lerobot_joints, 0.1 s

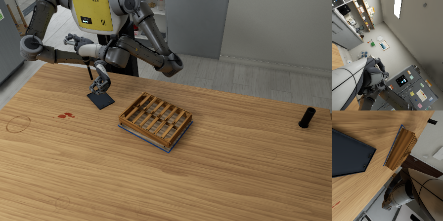R joints 76 10 -107 113 -5 -96 20, 521 146 881, 93 -29 -21, 22 94 -27, 0, tips 19 45 123, 20 56 124, 7 49 68, -11 47 60. L joints 27 44 -4 127 131 -49 50, 453 91 1169, -64 -75 16, -77 63 -10, 0, tips 25 -82 120, 25 -85 102, 5 -35 63, -13 -33 58. Torso joints 668. Base. Camera 1395 764 1816, -66 -18 -73, -25 97 -1
{"right_j1.pos": 76.0, "right_j2.pos": 9.7, "right_j3.pos": -106.7, "right_j4.pos": 112.6, "right_j5.pos": -4.9, "right_j6.pos": -96.4, "right_j7.pos": 20.5, "right_grip.pos": 0, "right_thumb_x.pos": 18.7, "right_thumb_y.pos": 45.1, "right_thumb_z.pos": 122.6, "right_index_x.pos": 19.9, "right_index_y.pos": 56.2, "right_index_z.pos": 123.6, "right_middle_x.pos": 7.0, "right_middle_y.pos": 48.6, "right_middle_z.pos": 67.6, "right_ring_x.pos": -10.9, "right_ring_y.pos": 47.1, "right_ring_z.pos": 60.2, "left_j1.pos": 27.3, "left_j2.pos": 44.3, "left_j3.pos": -4.1, "left_j4.pos": 127.5, "left_j5.pos": 131.3, "left_j6.pos": -49.2, "left_j7.pos": 49.9, "left_grip.pos": 0, "left_thumb_x.pos": 25.0, "left_thumb_y.pos": -82.3, "left_thumb_z.pos": 120.5, "left_index_x.pos": 25.0, "left_index_y.pos": -85.4, "left_index_z.pos": 101.8, "left_middle_x.pos": 5.4, "left_middle_y.pos": -35.3, "left_middle_z.pos": 62.9, "left_ring_x.pos": -12.7, "left_ring_y.pos": -32.6, "left_ring_z.pos": 58.2, "t1.pos": 668.4, "forward.pos": 0.0, "left.pos": 0.0, "turn_left.pos": 0.0}

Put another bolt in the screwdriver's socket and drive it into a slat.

{"right_j1.pos": 72.7, "right_j2.pos": 9.9, "right_j3.pos": -108.0, "right_j4.pos": 113.2, "right_j5.pos": -16.9, "right_j6.pos": -100.1, "right_j7.pos": 29.6, "right_grip.pos": 0, "right_thumb_x.pos": 19.6, "right_thumb_y.pos": 51.7, "right_thumb_z.pos": 119.7, "right_index_x.pos": 20.6, "right_index_y.pos": 51.0, "right_index_z.pos": 121.3, "right_middle_x.pos": 6.9, "right_middle_y.pos": 48.3, "right_middle_z.pos": 68.2, "right_ring_x.pos": -10.9, "right_ring_y.pos": 47.2, "right_ring_z.pos": 60.2, "left_j1.pos": 27.5, "left_j2.pos": 44.5, "left_j3.pos": -4.1, "left_j4.pos": 127.5, "left_j5.pos": 131.3, "left_j6.pos": -49.3, "left_j7.pos": 49.9, "left_grip.pos": 0, "left_thumb_x.pos": 28.2, "left_thumb_y.pos": -95.3, "left_thumb_z.pos": 109.7, "left_index_x.pos": 24.6, "left_index_y.pos": -78.8, "left_index_z.pos": 100.7, "left_middle_x.pos": 5.2, "left_middle_y.pos": -39.2, "left_middle_z.pos": 60.2, "left_ring_x.pos": -12.2, "left_ring_y.pos": -35.0, "left_ring_z.pos": 55.4, "t1.pos": 668.0, "forward.pos": 0.0, "left.pos": -0.2, "turn_left.pos": 0.0}
